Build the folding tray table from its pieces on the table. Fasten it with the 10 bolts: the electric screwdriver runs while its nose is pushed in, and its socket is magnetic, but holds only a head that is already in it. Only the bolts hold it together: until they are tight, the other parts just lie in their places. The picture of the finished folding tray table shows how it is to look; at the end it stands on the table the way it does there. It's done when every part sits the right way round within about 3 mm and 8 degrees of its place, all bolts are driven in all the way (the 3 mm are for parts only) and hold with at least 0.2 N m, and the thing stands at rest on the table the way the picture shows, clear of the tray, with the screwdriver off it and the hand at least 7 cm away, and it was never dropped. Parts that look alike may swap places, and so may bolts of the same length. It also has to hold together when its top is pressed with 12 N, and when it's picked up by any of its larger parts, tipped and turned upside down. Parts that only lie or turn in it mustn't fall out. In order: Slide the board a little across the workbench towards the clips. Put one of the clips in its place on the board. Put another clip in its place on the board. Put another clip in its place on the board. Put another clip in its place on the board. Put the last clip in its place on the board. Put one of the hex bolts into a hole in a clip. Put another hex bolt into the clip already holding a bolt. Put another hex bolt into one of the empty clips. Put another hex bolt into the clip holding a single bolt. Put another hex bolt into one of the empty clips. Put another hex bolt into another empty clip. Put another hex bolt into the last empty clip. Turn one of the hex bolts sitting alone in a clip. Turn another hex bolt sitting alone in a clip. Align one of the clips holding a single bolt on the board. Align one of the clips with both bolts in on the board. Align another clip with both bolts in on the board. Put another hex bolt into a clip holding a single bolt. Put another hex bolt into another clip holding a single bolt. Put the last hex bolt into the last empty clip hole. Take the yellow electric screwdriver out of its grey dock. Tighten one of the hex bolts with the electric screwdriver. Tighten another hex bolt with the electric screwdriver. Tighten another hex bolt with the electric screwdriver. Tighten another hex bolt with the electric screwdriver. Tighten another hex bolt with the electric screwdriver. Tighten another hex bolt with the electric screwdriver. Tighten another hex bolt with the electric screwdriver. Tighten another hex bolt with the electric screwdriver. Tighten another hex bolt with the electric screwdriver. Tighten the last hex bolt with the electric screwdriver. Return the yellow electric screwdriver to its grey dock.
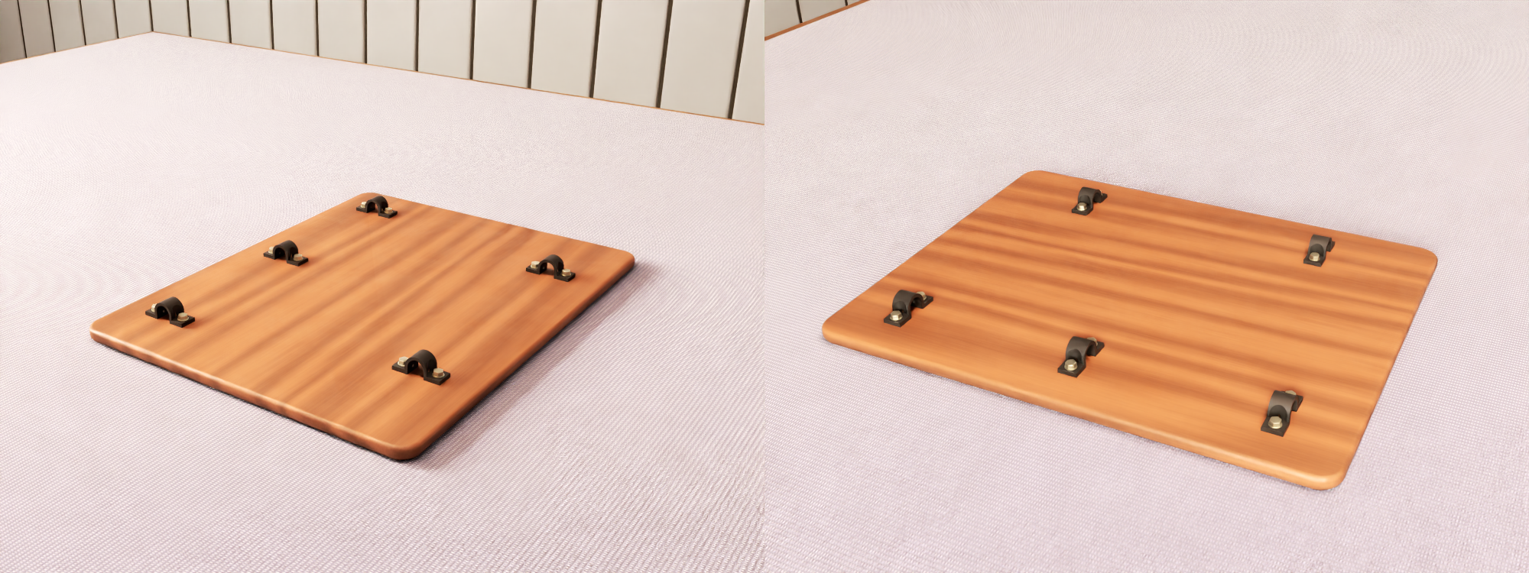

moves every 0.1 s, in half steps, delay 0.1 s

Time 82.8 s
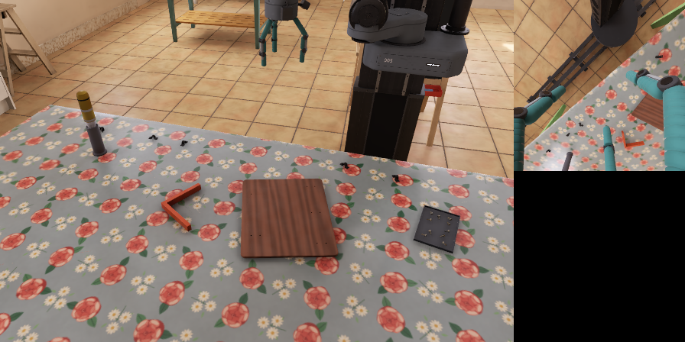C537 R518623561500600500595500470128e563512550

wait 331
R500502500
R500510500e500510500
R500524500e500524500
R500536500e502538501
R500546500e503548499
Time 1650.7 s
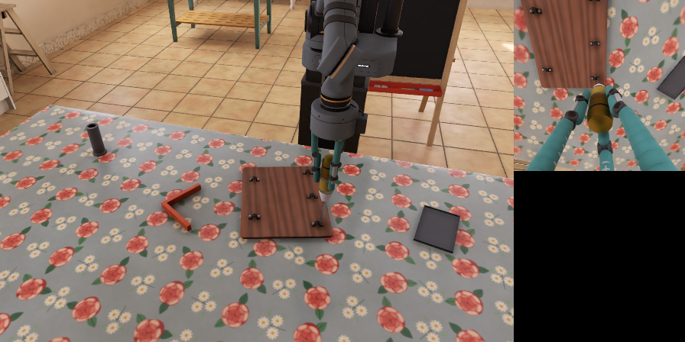C537 R542651440501600499573500568036e545544489

R499506497
hold
R498508499
hold
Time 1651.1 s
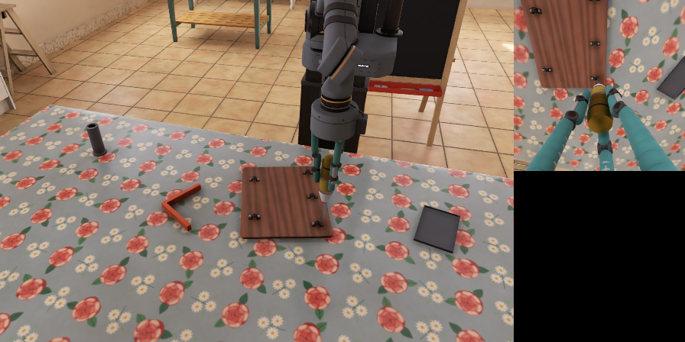C537 R542651440501600499573500568036e545544489

hold
hold
hold
R501506498
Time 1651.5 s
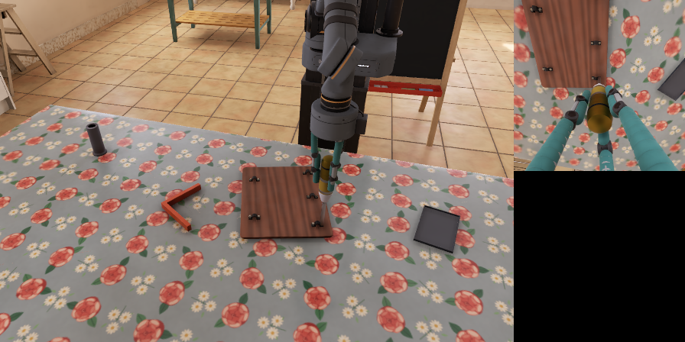C537 R542651440500600499572500569036e545544488

R501510496
hold
hold
hold
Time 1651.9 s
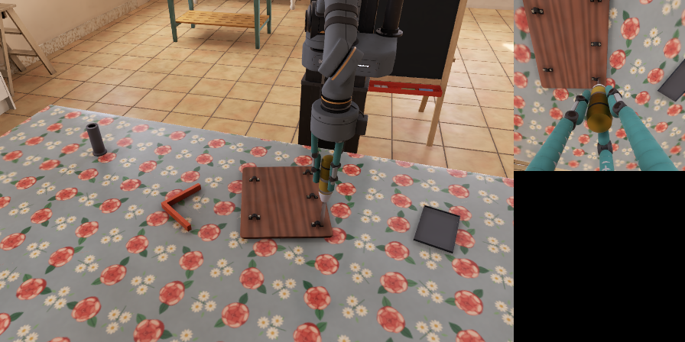C537 R542652440501600500573500568036e545545488

hold
R501508496
hold
hold
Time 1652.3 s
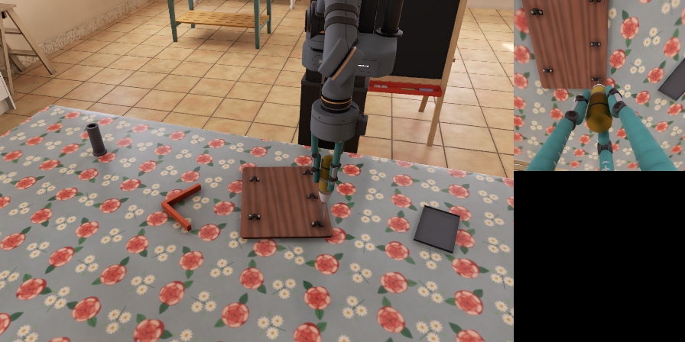C537 R542652440501600500573500568036e545545488

hold
hold
hold
hold
hold
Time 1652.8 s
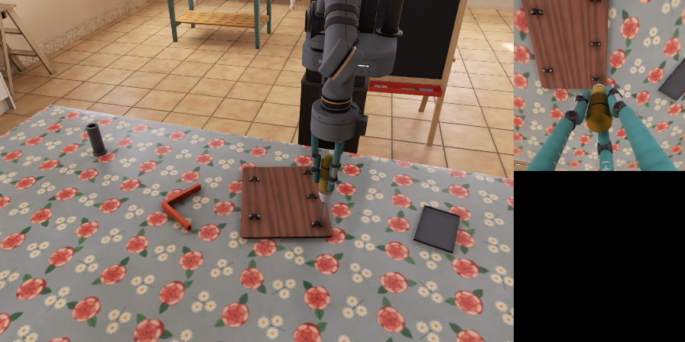C537 R542652440500600500573500568036e545545488

hold
hold
hold
hold
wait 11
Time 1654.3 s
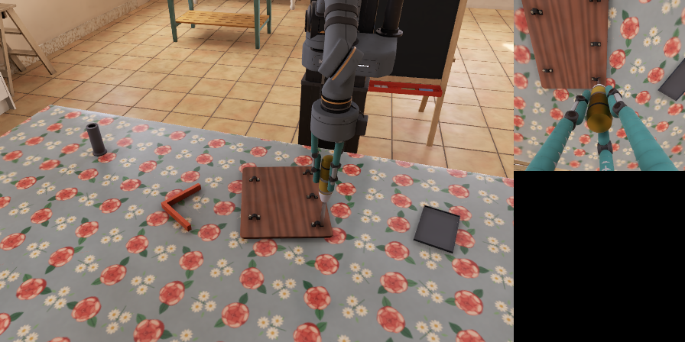C537 R542652440501600500573500568036e545545488

hold
hold
hold
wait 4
R507504498499500504500
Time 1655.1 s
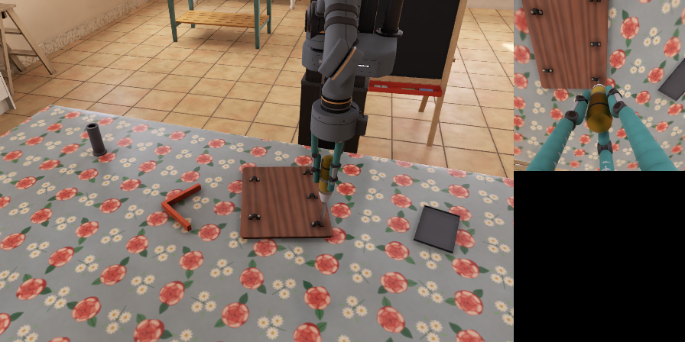C537 R542652440500600500573500568036e545545488

R515500498499500510500
R523500499497500516500
R527502500498500520500e556492497
R528504498498500520500
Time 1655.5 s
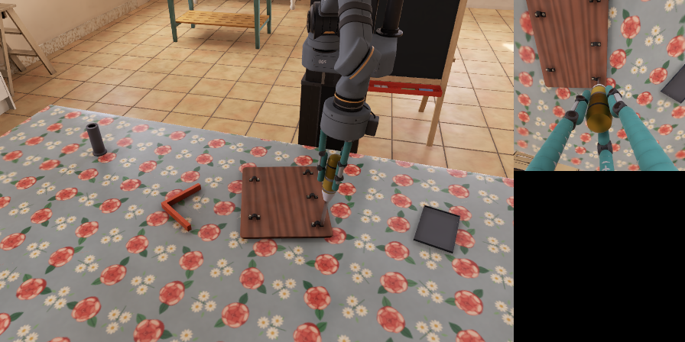C537 R547651440489599499573509568036e554543488

R528508498498500518500
R526508498499498516500
R526508498499498516500
R528508498498500518500
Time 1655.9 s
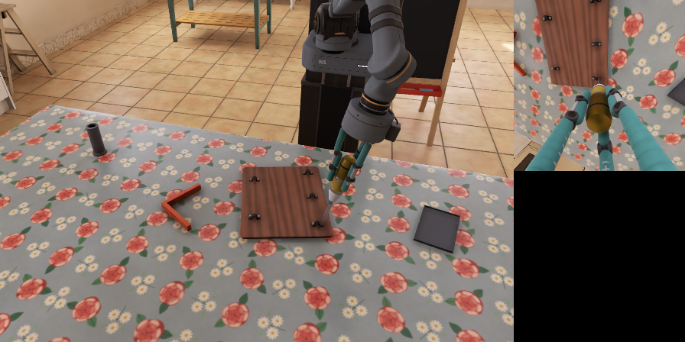C537 R553652440472596499570521568036e565544486

R530508499498500518500
R528510498499498516500
R524508497500498515500
R521506498498498512500
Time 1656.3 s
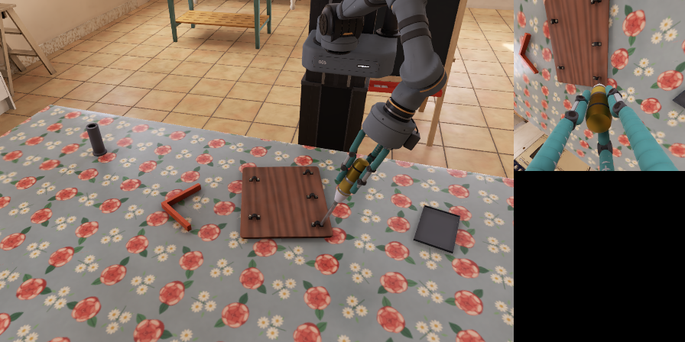C537 R558654440460591499567530568036e576548484

R517506499497498510500
R511502497496500505500
R507496498497500501500
R501486496
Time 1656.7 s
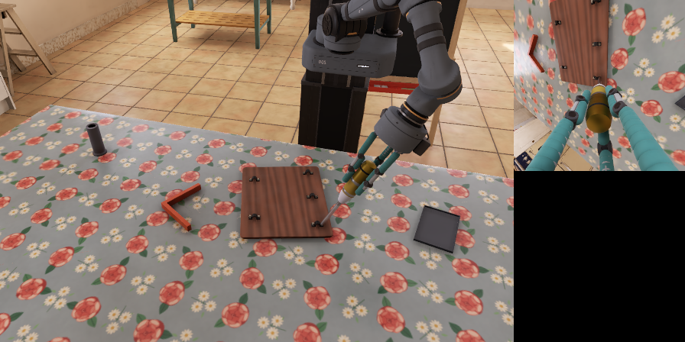C537 R561654439455589498565534568036e581550483

R496476501499498497500
R482468503501500490500
R466464502502500480500
R442468497501502469500
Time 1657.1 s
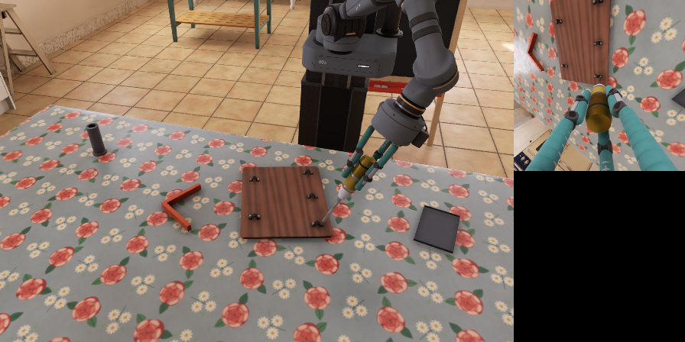C537 R558649439462592498567529568036e574545486

R425478491502502461500
R418484489501500458500
R423484486500500460500
R441486488499500470500
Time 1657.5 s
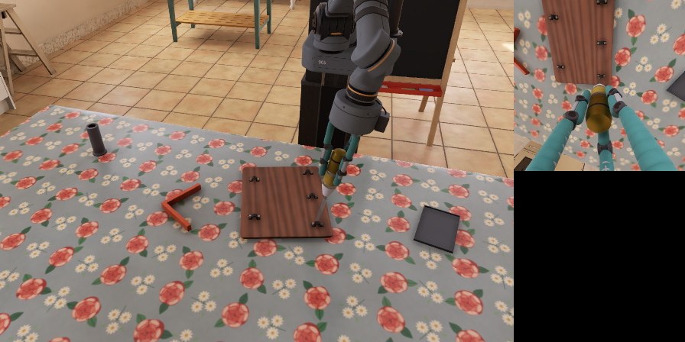C537 R541645437490600500573507568036e551542489

R465492491500500481500
R486496498500500492500
R496496499499500497500
R500496500
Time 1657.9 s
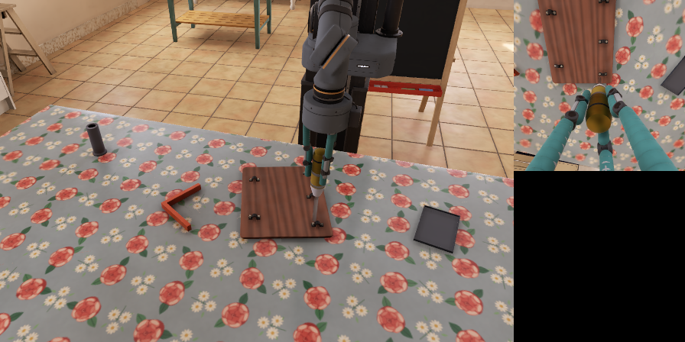C537 R536644436499600500573500568036e544544489

hold
hold
hold
hold
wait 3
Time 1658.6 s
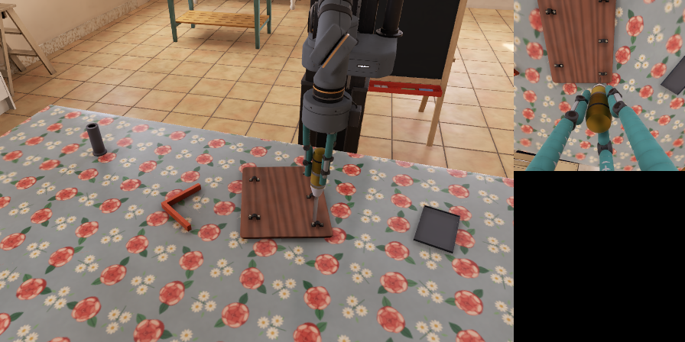C537 R536644436499600500573501568036e544544489

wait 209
R499500502
R502508507
R503522516499500502500
R502524520
R502514515
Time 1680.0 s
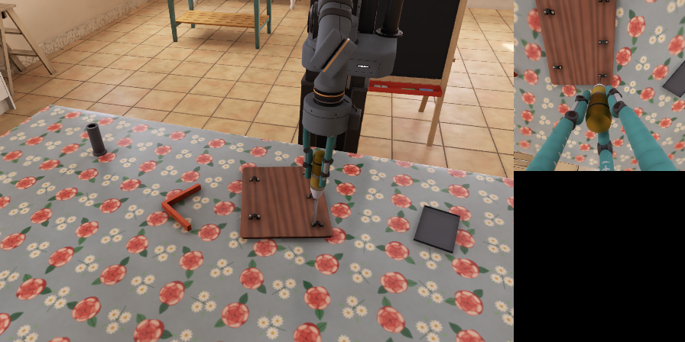C537 R537648439498600499573502568036e544543489

hold
hold
hold
hold
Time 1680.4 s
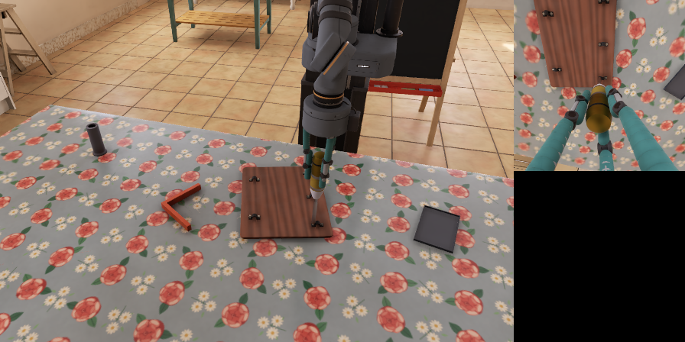C537 R537649440499600500573501568036e544543489

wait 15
R500498500
R500500500
hold
hold
R499498502
R499500502
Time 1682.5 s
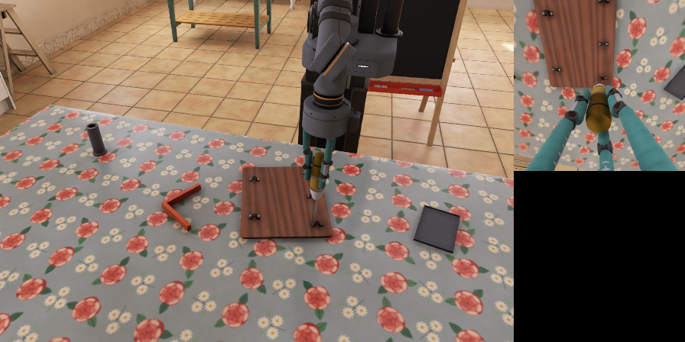C537 R537649439499600500573501568036e544543489

hold
hold
hold
hold
